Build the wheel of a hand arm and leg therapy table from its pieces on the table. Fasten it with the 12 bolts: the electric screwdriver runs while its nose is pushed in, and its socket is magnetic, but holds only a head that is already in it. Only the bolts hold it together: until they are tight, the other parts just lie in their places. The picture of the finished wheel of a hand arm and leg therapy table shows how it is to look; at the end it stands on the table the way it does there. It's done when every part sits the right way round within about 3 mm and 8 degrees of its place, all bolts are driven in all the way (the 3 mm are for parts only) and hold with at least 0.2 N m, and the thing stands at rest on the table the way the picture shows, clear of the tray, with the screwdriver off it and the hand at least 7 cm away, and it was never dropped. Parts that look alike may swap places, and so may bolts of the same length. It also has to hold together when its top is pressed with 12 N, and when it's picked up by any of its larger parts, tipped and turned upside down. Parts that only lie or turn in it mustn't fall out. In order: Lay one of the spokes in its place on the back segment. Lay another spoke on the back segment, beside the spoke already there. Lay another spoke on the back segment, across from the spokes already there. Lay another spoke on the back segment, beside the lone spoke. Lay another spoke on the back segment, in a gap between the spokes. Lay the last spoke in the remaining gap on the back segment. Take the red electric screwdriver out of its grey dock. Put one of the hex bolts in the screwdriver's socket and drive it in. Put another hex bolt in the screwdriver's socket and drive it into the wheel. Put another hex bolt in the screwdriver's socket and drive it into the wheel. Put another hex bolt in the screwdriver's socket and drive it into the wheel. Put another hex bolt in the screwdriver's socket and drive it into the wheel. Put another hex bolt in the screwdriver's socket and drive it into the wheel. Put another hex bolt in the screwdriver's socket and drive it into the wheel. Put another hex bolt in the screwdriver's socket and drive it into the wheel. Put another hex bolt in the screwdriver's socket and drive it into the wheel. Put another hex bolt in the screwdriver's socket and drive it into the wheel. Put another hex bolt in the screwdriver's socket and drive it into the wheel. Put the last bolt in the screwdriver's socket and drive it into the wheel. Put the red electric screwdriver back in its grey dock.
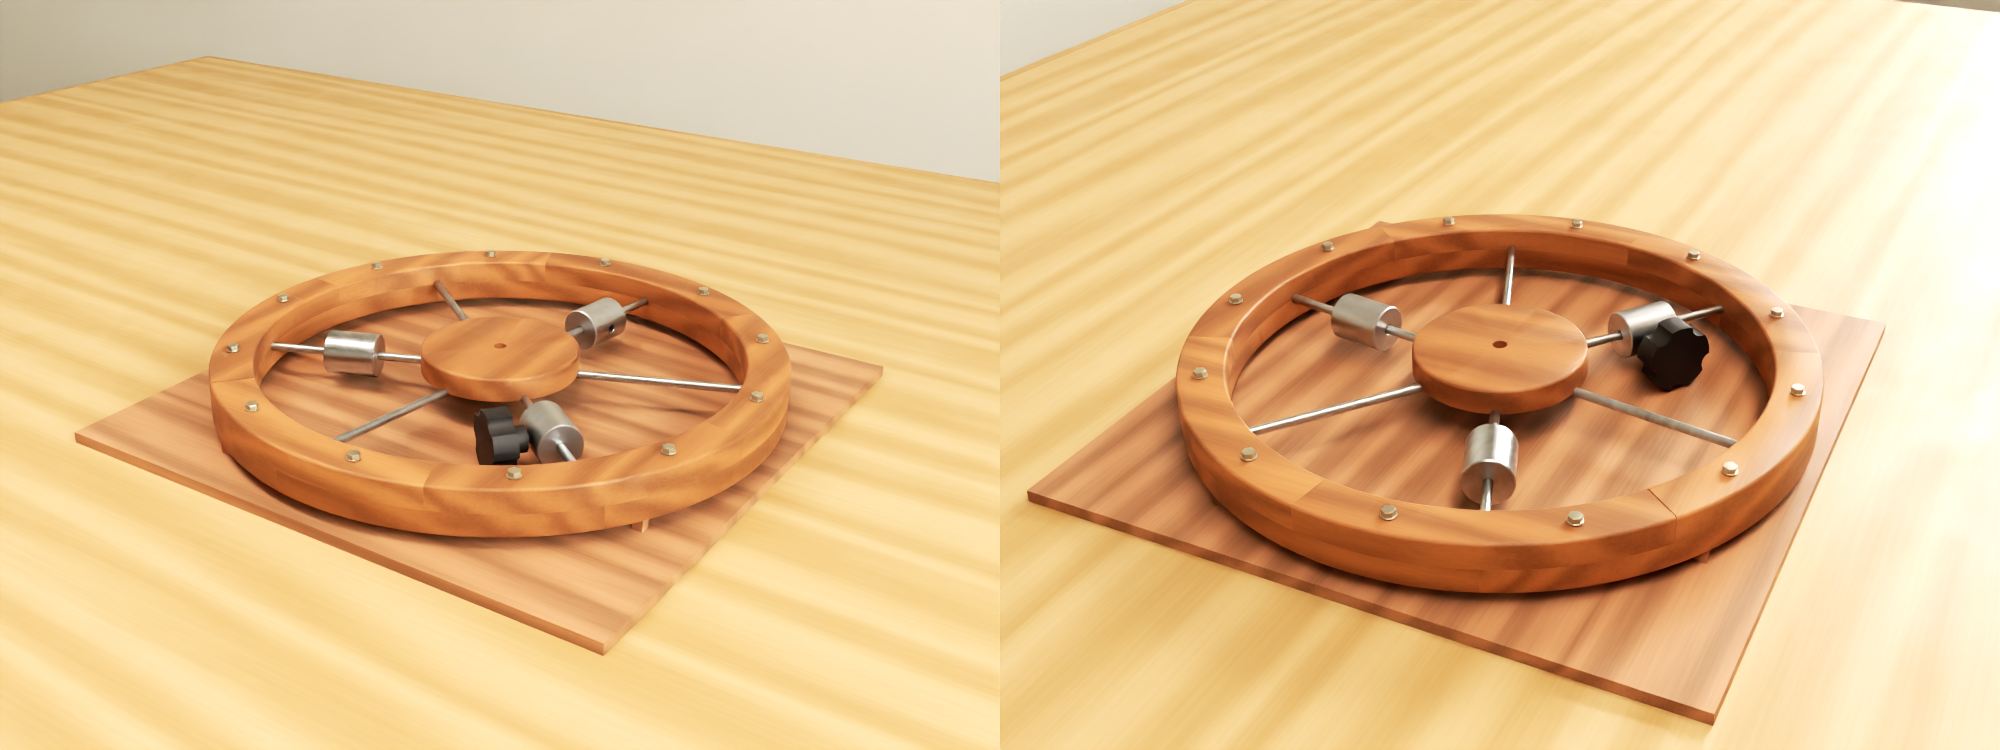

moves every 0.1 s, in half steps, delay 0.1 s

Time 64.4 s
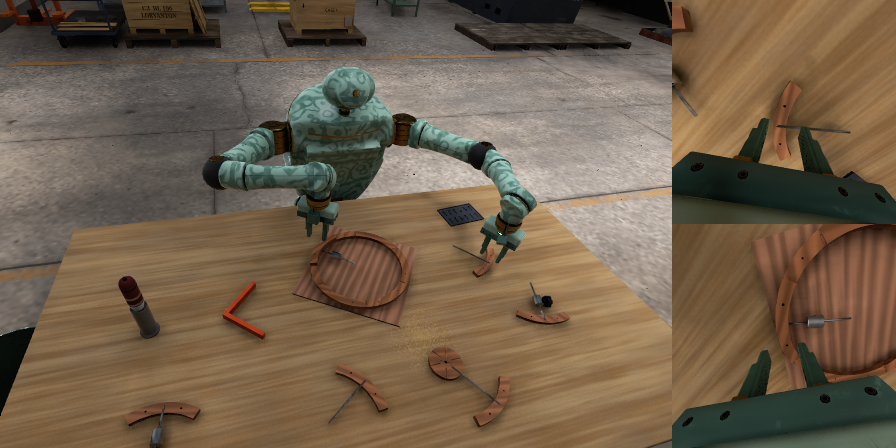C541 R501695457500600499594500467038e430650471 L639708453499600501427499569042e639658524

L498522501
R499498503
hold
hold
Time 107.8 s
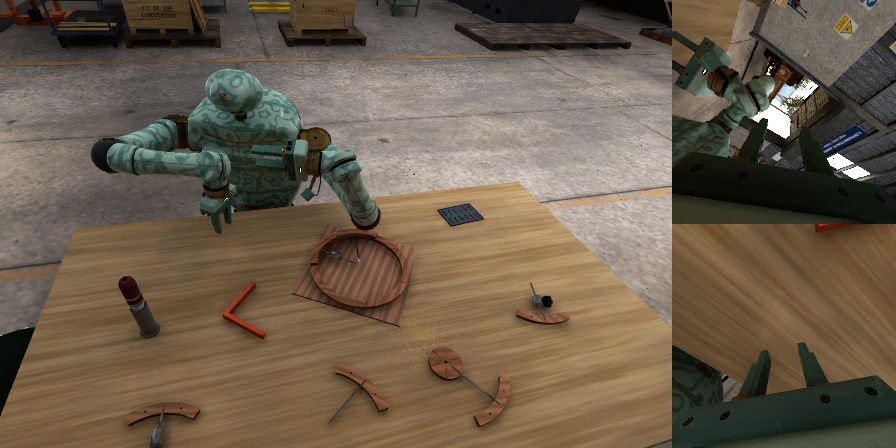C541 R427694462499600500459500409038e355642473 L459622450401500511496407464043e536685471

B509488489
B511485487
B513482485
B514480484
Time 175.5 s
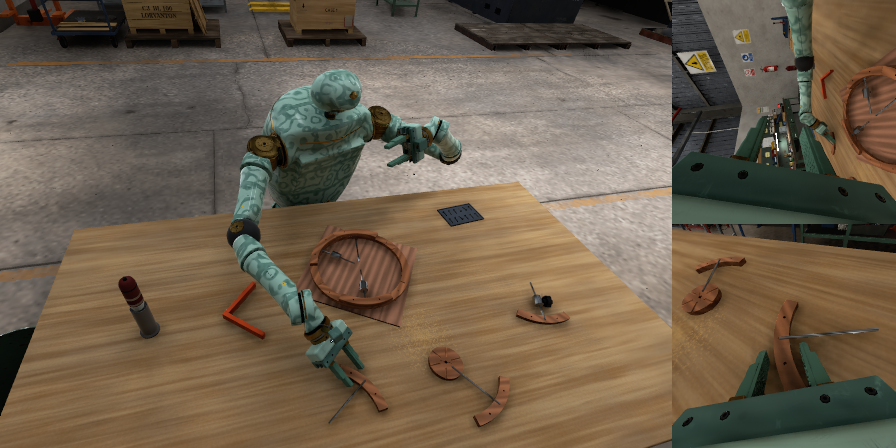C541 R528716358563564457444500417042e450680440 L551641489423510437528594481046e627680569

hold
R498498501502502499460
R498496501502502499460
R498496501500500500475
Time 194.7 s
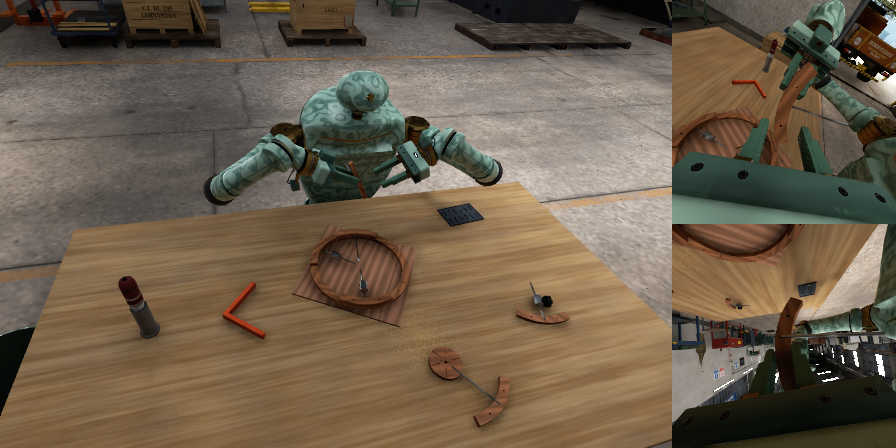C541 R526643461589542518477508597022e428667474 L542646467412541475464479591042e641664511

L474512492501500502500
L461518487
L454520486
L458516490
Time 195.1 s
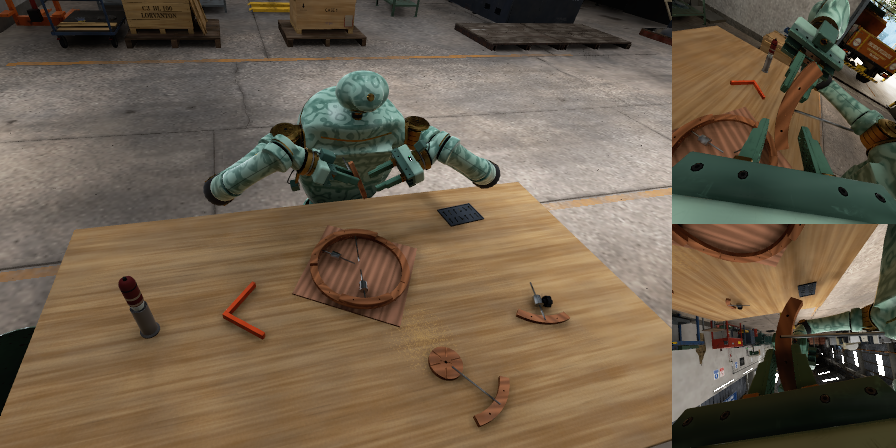C541 R526643461589542518477508597022e428667474 L537649465412541476465478591042e638665508

L471510494
L483506497
hold
hold
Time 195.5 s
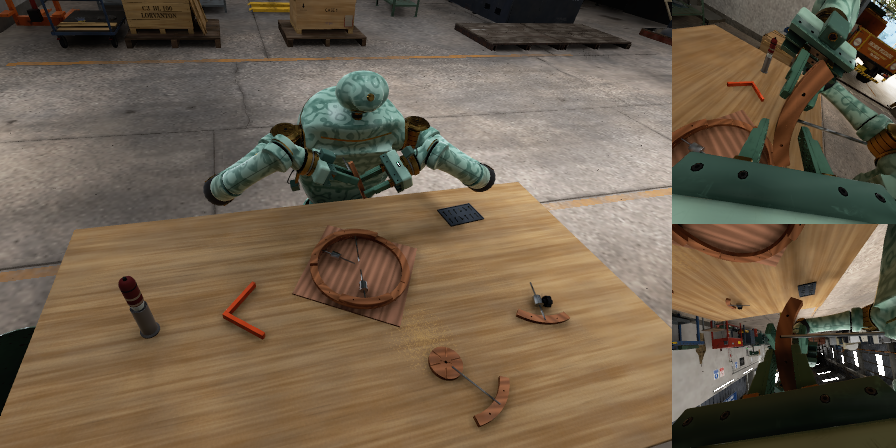C541 R526643461589542518477508597022e428667474 L530652463412541476465478591042e634666505

hold
L499498503502500499460
L498498501502500499460
L498500501500500500469
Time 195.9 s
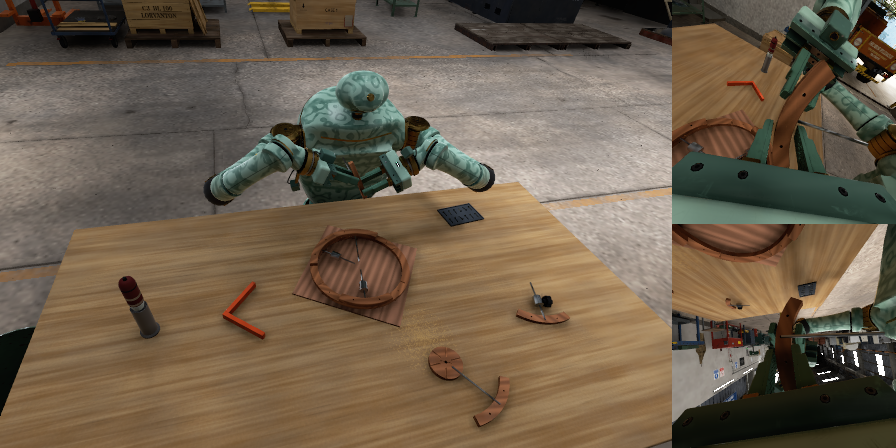C541 R526643461589542518477508597022e428667474 L530652463412541476465478591023e633666505

L501500502
hold
hold
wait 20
R499498503500500500522
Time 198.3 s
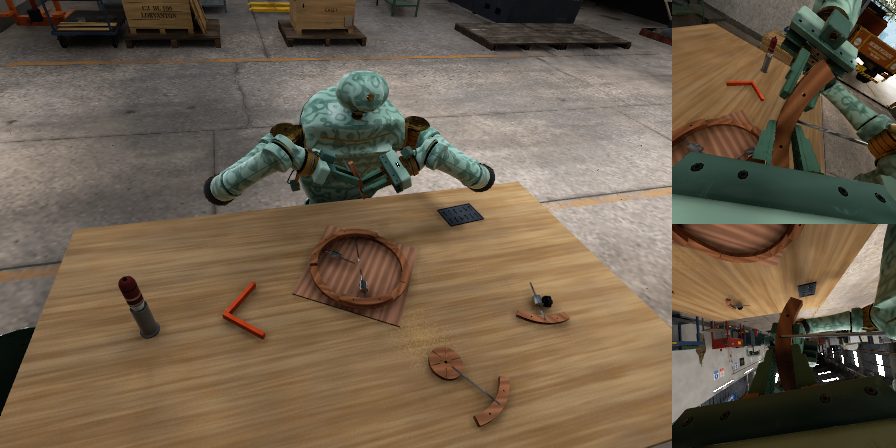C541 R526643461589542518477508597022e428667474 L530652463412541476465478591022e634666505

hold
hold
hold
hold
R498498501 L501496502
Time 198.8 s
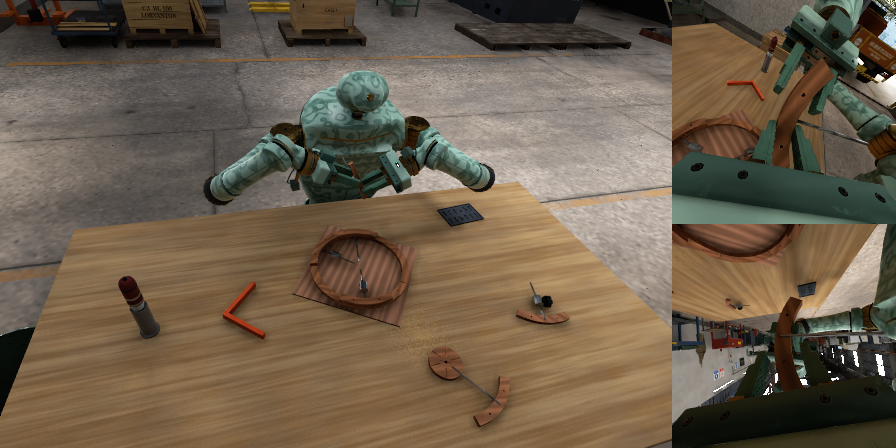C541 R526643461589542518477508597044e428667474 L530652463412541476464478591022e634666505

R488494499 L503496501
R472488497 L505496502
R454482495 L510498502502500499500
R439474492 L514504498505498496500
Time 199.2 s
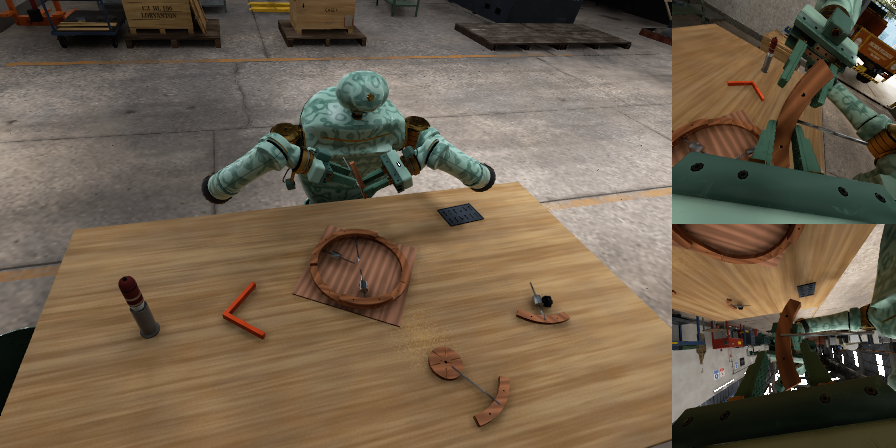C541 R522641460589542518477508597044e426667475 L531651463412541476465478591022e634666505

R429468493 L520514491508496490500
R423460495 L527530483516492482500
R422458498 L534546474523488474500
R428462497 L539560469531486466500
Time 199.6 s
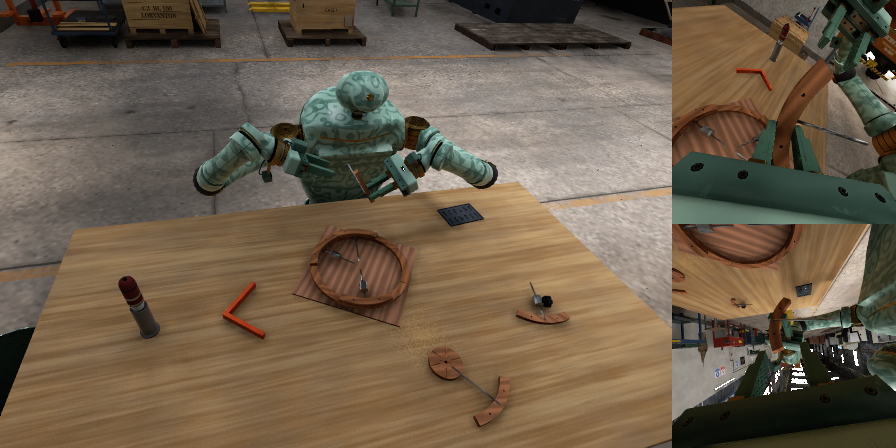C541 R506634458589541518477508597044e419664480 L536656460418552476458473587022e635663506

R440468499 L542566466534482463500
R459478501 L543568463531480462500
R477486504 L544568462528478461500
R492494501 L545566460527478459500
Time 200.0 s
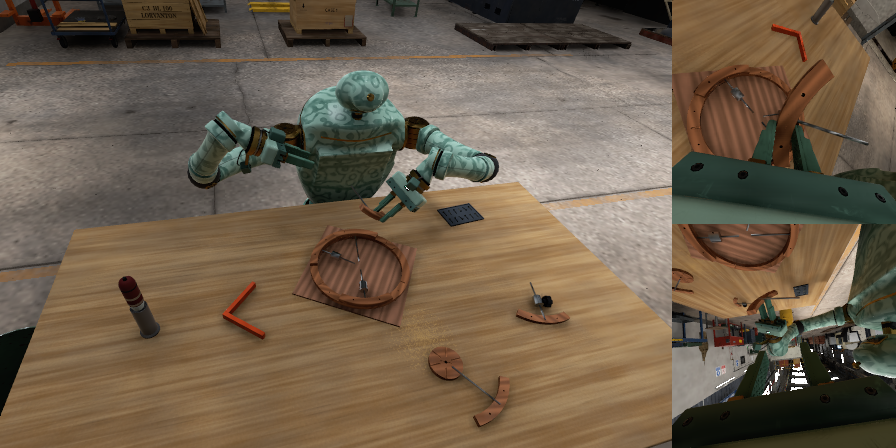C541 R495628458589542518477508597044e415660484 L545671452438576483440467573022e633656504

L545564458525476458500
L544564460523474459500
L547562463520474458500
L550562460520472456500
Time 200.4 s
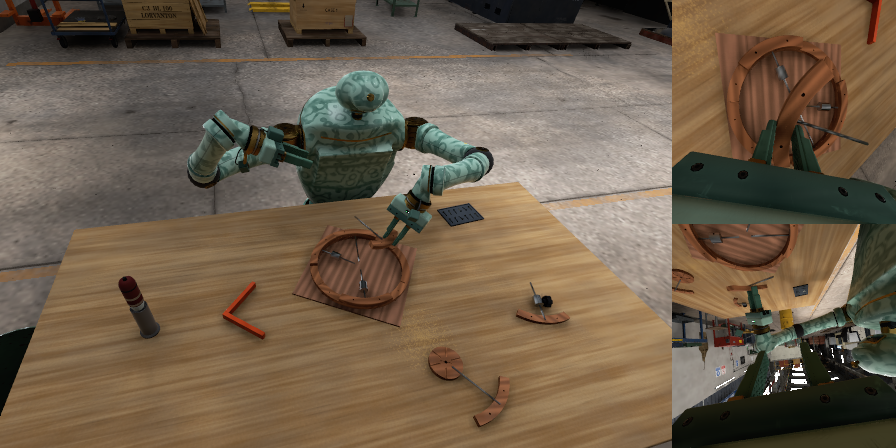C541 R494628458589542518477508597044e415660484 L557687442470595492417478551022e622647499

L546560461515474460500
L541556468511478466500
L534554478507484473500
L519548489505490482500
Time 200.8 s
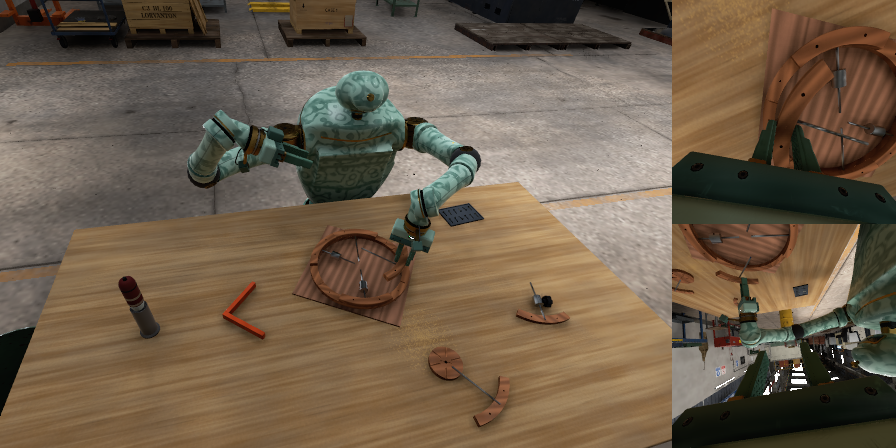C541 R494628458589542518477508597044e415660484 L566700435496600499406497535022e610646494

L509540496
L504528498
L503516501499500498500
L501506502
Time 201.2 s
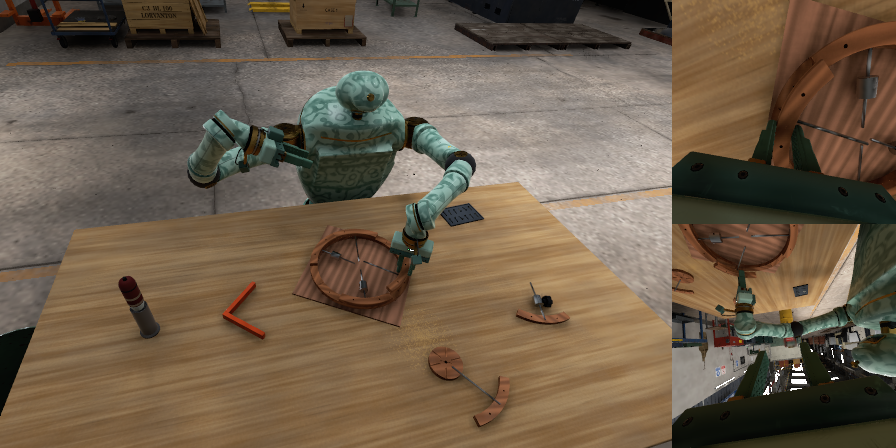C541 R494628458589542518477508597044e415660484 L567707435500600501405500533022e609649493

hold
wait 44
L500498500
L507498497501500502500
L512500492
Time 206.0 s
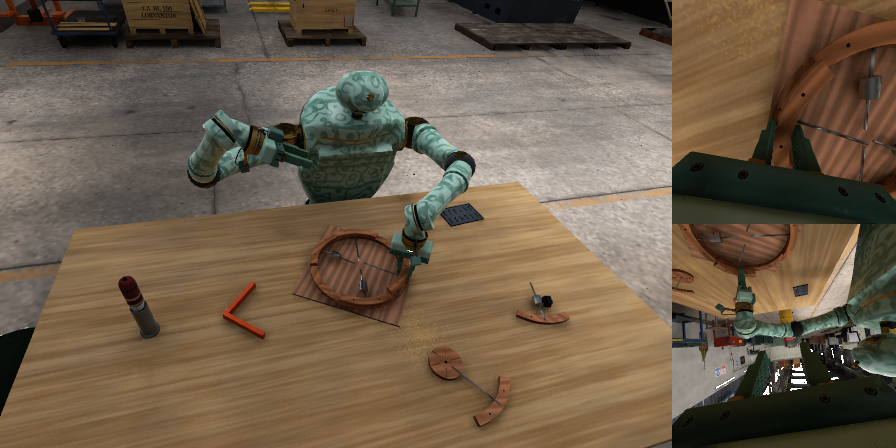C541 R494628458589542518477508597044e415660484 L567707434500600501406500533022e609649493

L513504490501502502500
L509508491
L505512496
L501514502
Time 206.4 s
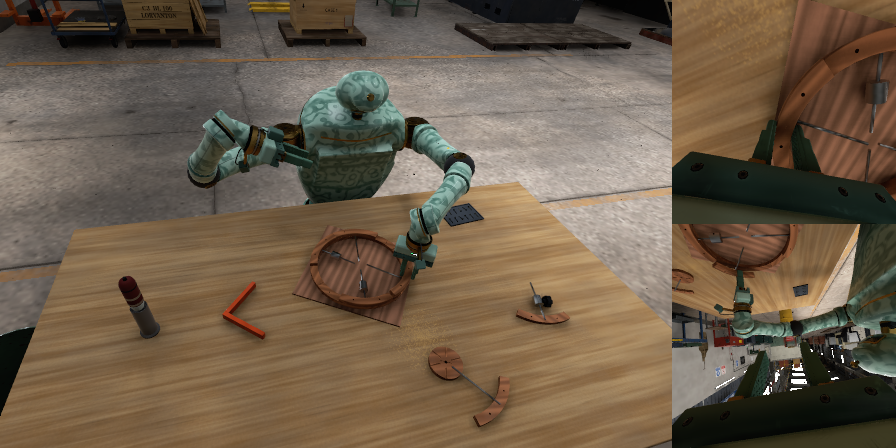C541 R494628458589542518477508597044e415660484 L570709432499600501406499534022e608651493

L495512504
L494510505
L493506503
L495504502
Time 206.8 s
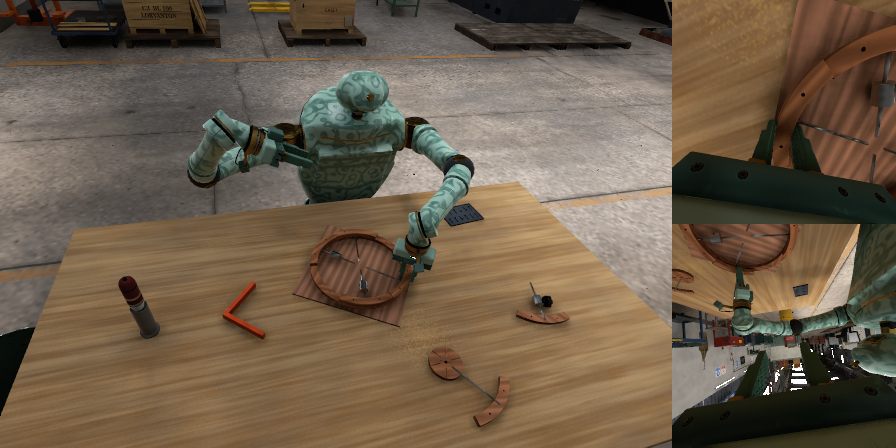C541 R494628458589542518477508597044e415660484 L569711433499600501406499533022e608652493

L495506502
hold
L496506502501502502500
hold
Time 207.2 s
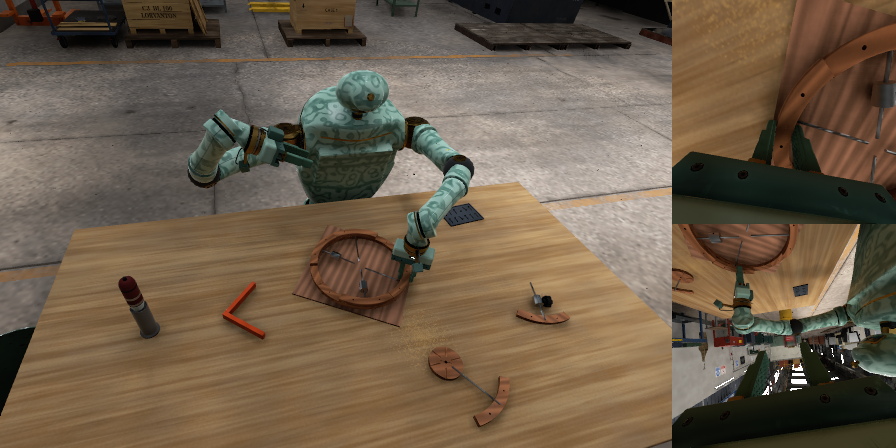C541 R494628458589542518476508597044e415660484 L569712433500600501406499533022e608652493

hold
hold
hold
hold
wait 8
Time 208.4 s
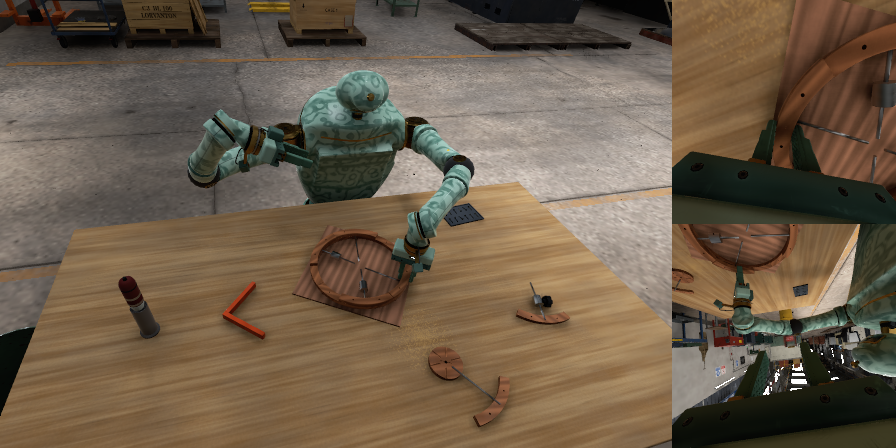C541 R494628458589542518477508597044e415660484 L569712433499600501406499533022e608652493

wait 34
L496502500
hold
L496500500504504500500
hold
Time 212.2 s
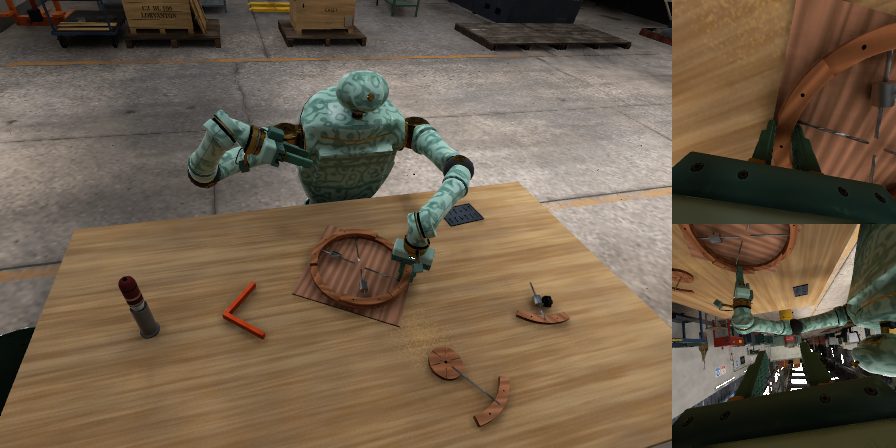C541 R494628458589542518477508597044e415660484 L569712433499600502406499534022e607652493

L496502502
L496502502500502500500
L496504502
hold
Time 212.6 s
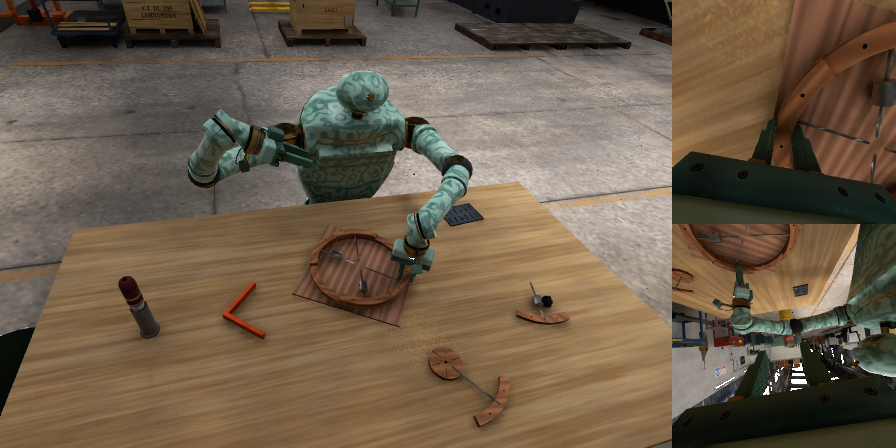C541 R494628458589542518477508597044e415660484 L569712433500600503406499534022e607652493

L496506502
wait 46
L496504502
hold
L496500502
L498500501504502500500
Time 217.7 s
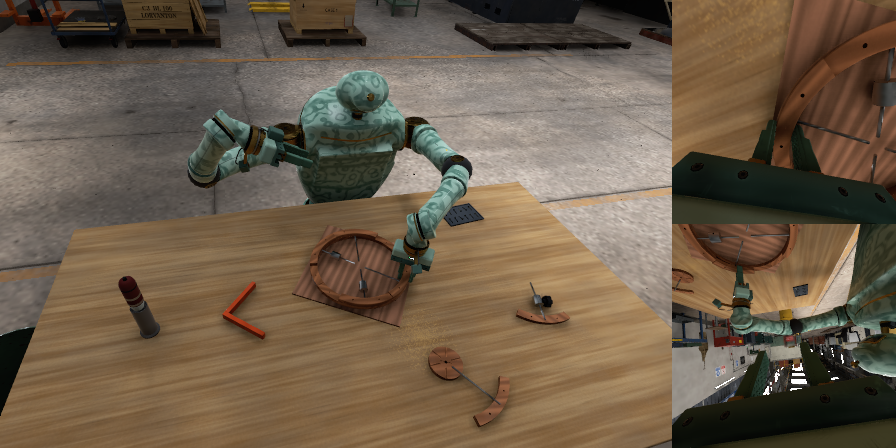C541 R494628458589542518477508597044e415660484 L569712433500600503406499534022e607652493

L498498501506502499500
hold
L496502500
L496504500500502500500
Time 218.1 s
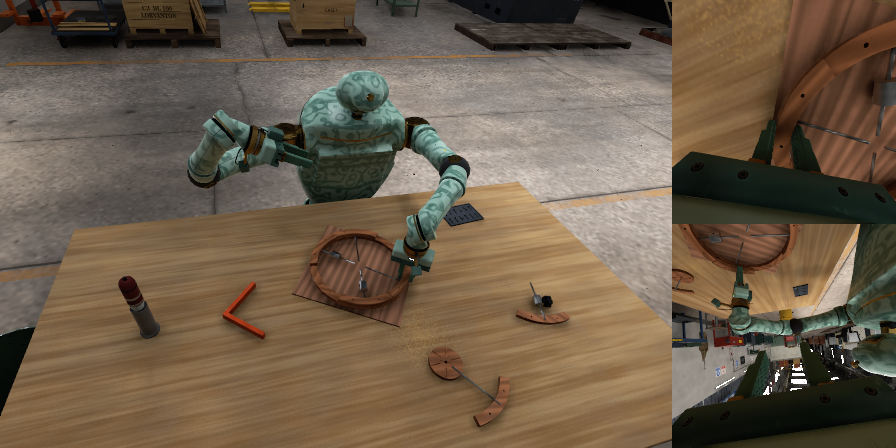C541 R494628458589542518477508597044e415660484 L569712433500600506406498535022e605652492

L496504500
hold
hold
hold
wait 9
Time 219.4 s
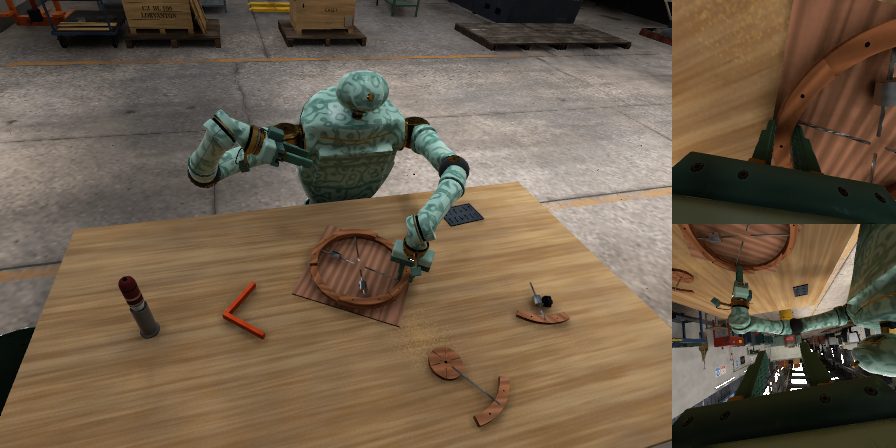C541 R494628458589542518477508597044e415660484 L569712433501600506406499535022e604652492

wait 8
L496502500500502500515
L496502500500502500510
L498502501
L503500501498500501500
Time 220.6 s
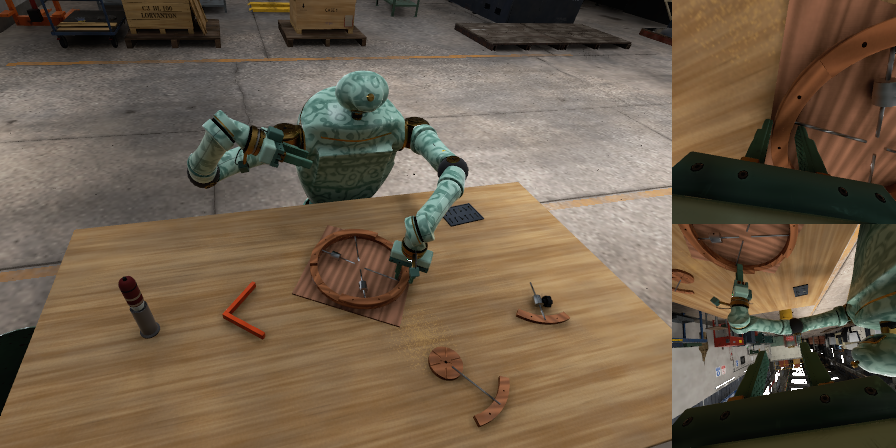C541 R494628458589542518477508597044e415660484 L568712433501600507407499536032e604653492

hold
L502502499
L502506499
L500508500
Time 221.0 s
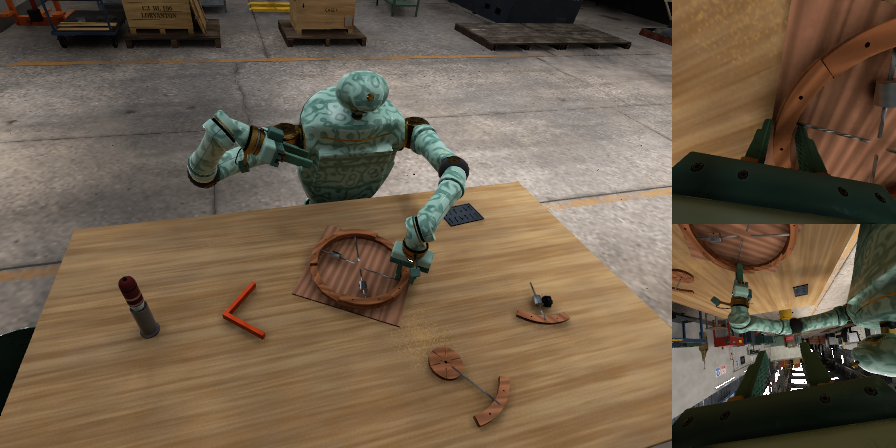C541 R494628458589542518477508597044e415660484 L569713433501600506407498536032e604653492

L500506500
hold
hold
L500500500500500500486
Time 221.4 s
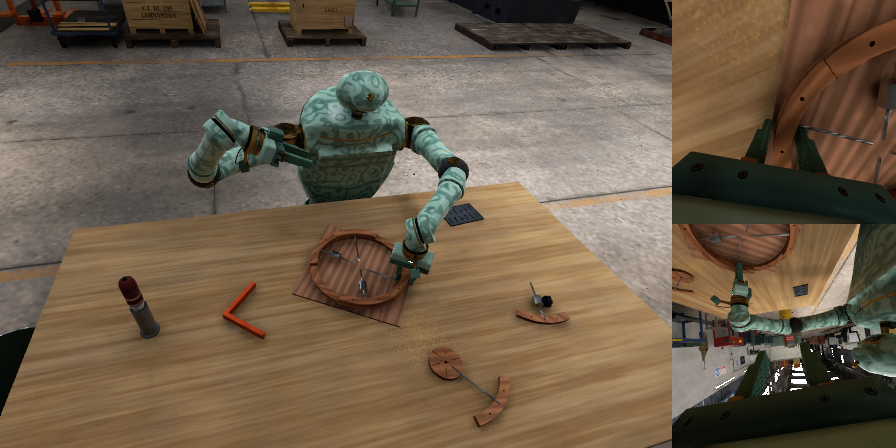C541 R494628458589542518477508597044e415660484 L569714433501600506407498536032e604654492

hold
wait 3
L500500500500500500494
hold
hold
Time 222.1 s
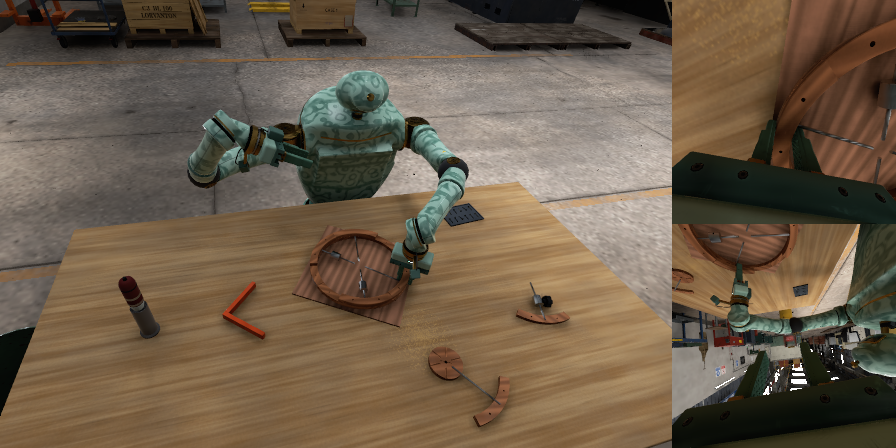C541 R494628458589542518477508597044e415660484 L569714433501600507407498536023e604654492

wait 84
L500500500498500501515
hold
L498498501500500500500
hold
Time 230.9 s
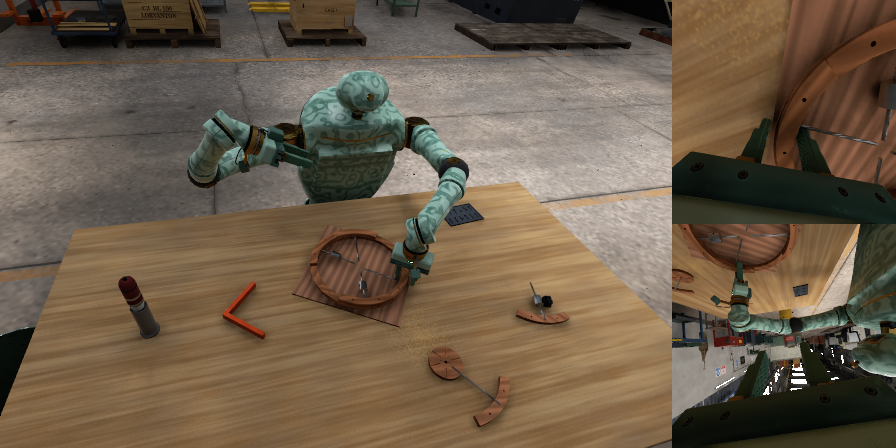C541 R494628458589542518477508597044e415660484 L569714433500600506407498536038e605654492

L498496501
L500488500
L500478500
L502462499
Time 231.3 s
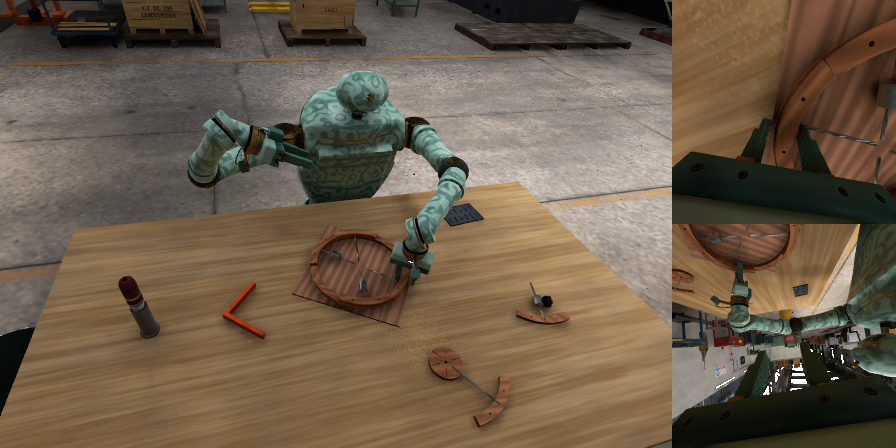C541 R494628458589542518477508597044e415660484 L569713433501600506407498536038e604653492

L508450499498498501505
L526452499494498501500
L548462498490496502500
L572476494488494503500
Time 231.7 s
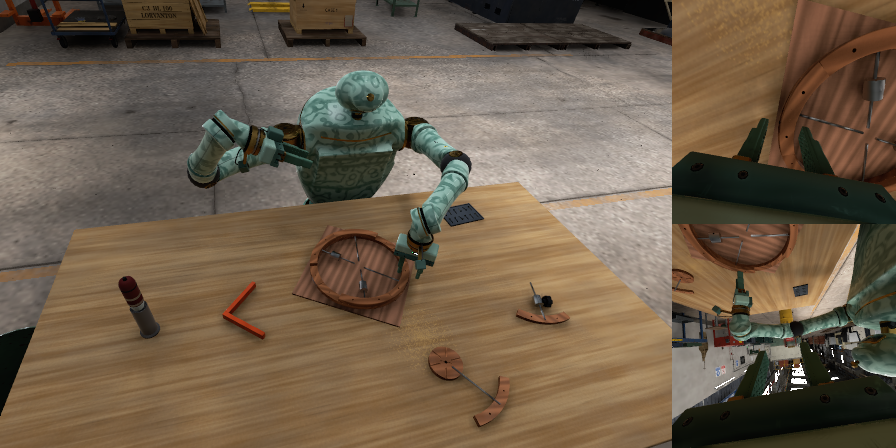C541 R494628458589542518477508597044e415660484 L572703432500600503406499535043e610647494

L589488488484492503503
L595494483481492502500
L597494482482490504504
L595496483482492504500
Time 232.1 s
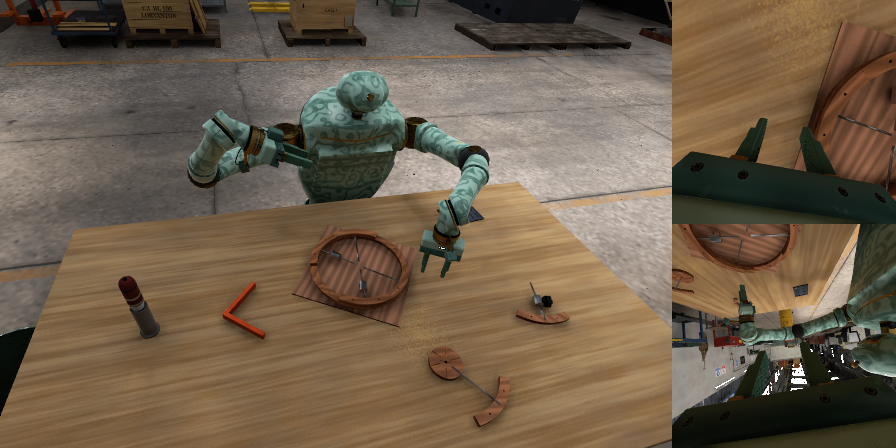C541 R494628458589542518477508597044e415660484 L589701430498600492405501530046e622647499

L596496485479492503503
L597496487479490503500
L599494486480490505503
L598490484480492505500
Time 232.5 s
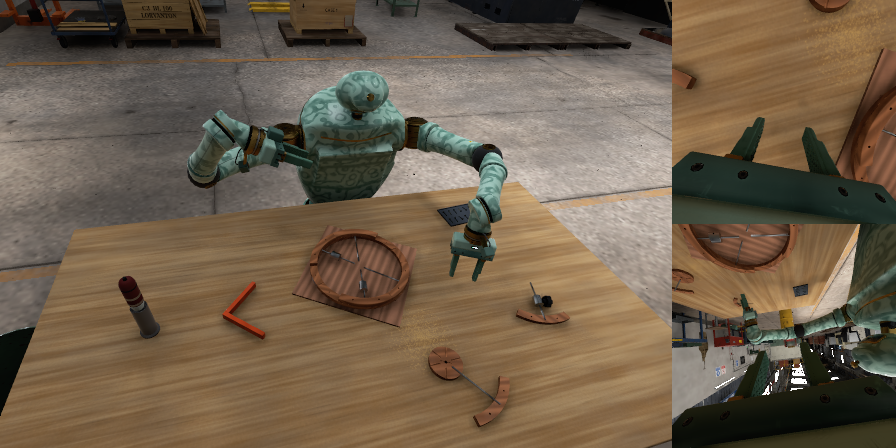C541 R494628458589542518477508597044e415660484 L613700426496597476403502522056e638650509

L600490483481492502503
L602492482481490502500
L602494482479490503504
L602494487479492503500
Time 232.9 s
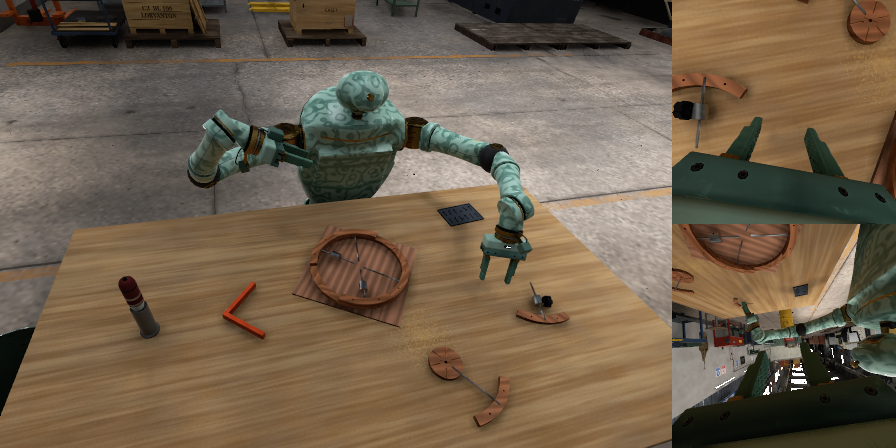C541 R494628458589542518477508597044e415660484 L635698422496592462401502515063e645653515

L601492491479492503503
L601490489479490503500
L596496489481490502500
L583510489484492503500
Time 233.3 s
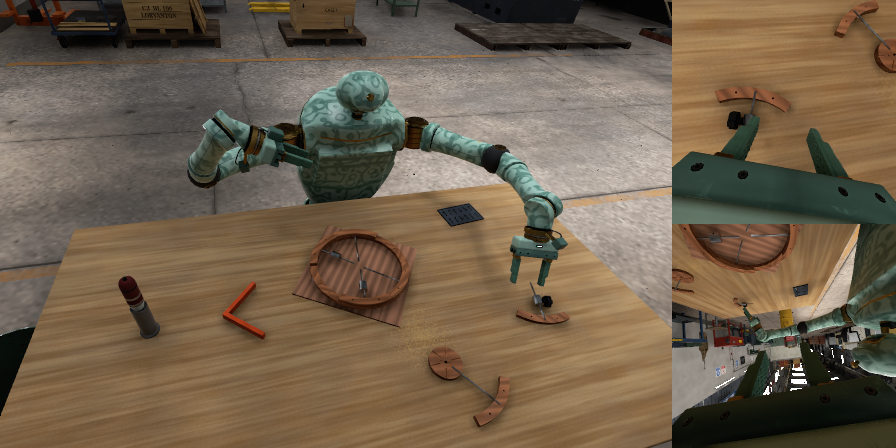C541 R494628458589542518477508597044e415660484 L657697419497586448400502509066e649657519

L562526492487496501500
L540540495491496500500
L521546497496498500505
L508538499
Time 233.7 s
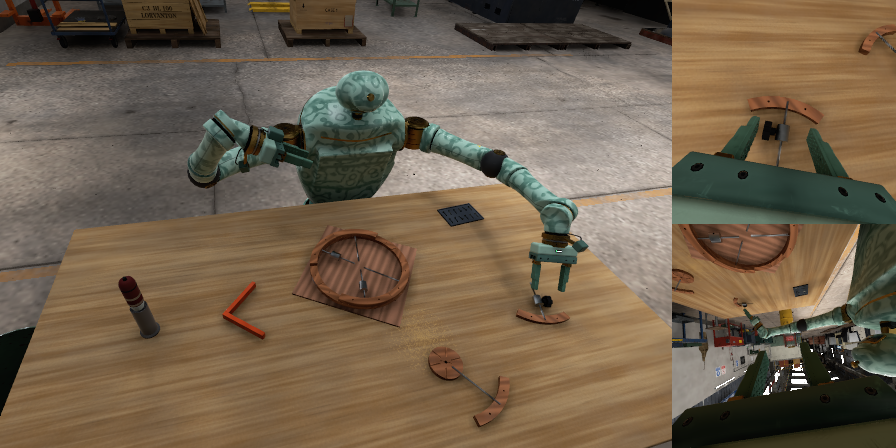C541 R494628458589542518477508597044e415660484 L669704418498581442400501505066e648662519

L501524502498500501496
L499508503
hold
L498498501
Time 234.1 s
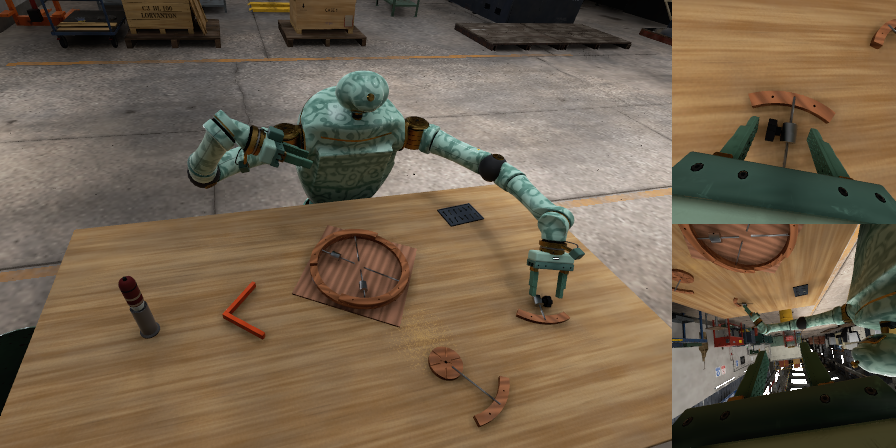C541 R494628458589542518477508597044e415660484 L670709418497581441400500505067e649664519

hold
hold
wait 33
L500500500
L501510502
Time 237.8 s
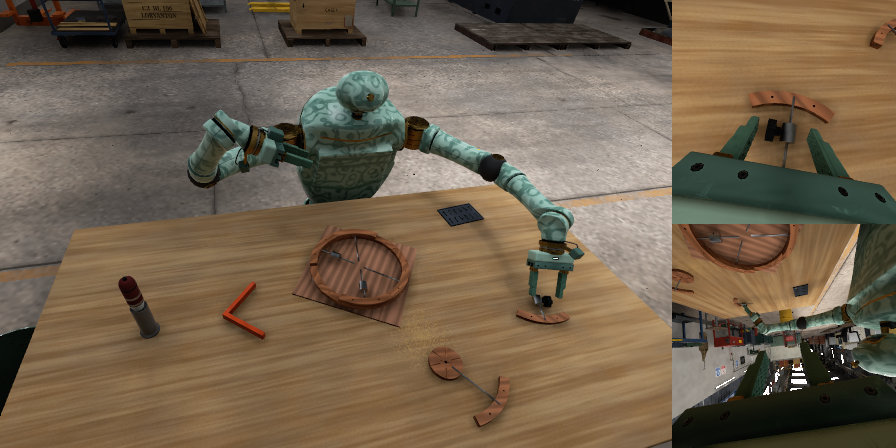C541 R494628458589542518477508597044e415660484 L670709418497581441400500505067e649664519

L499520503
L500530504
L500532504500498500500
L501522502
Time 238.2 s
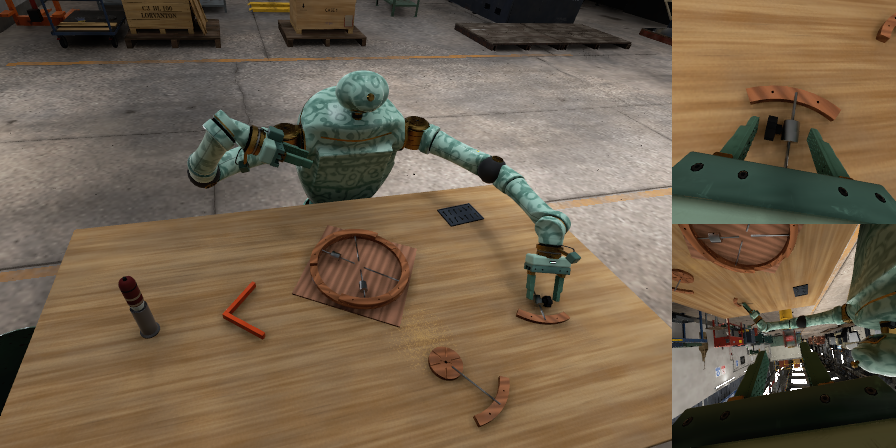C541 R494628458589542518477508597044e415660484 L670715418498581441400500505067e649667519

L501512502
hold
hold
L500498500498500501460
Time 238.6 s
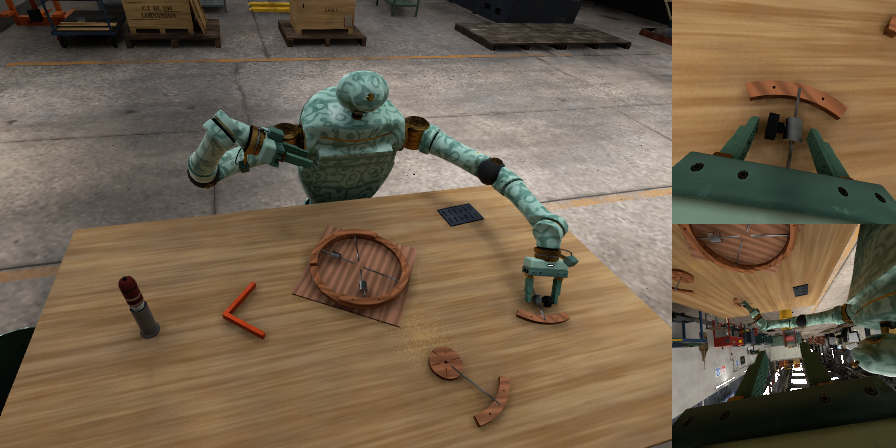C541 R494628458589542518477508597044e415660484 L670716418498581441400500504067e649668519

L500498500498500501460
L501498502500500500460
L499498503500500500490
L499498503500500500490
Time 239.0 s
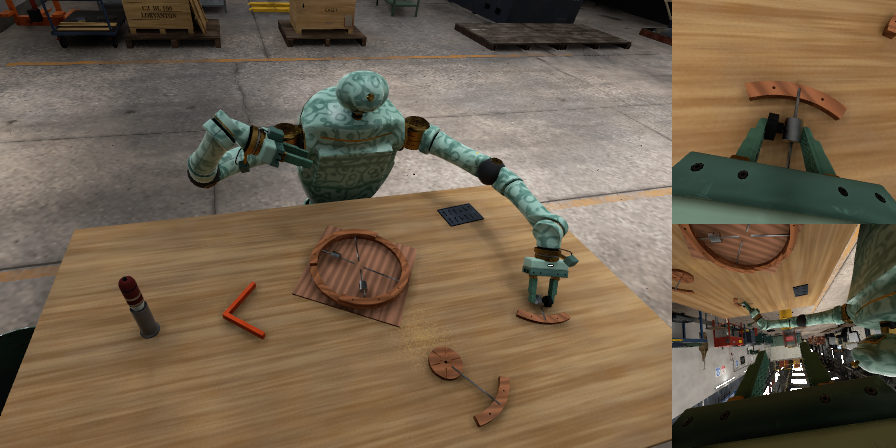C541 R494628458589542518477508597044e415660484 L670716418497580441400500504046e649668519

L498498501500500500490
hold
hold
hold
hold
hold
hold
hold
hold
L501498502
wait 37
R503500503495498498500 L500492500
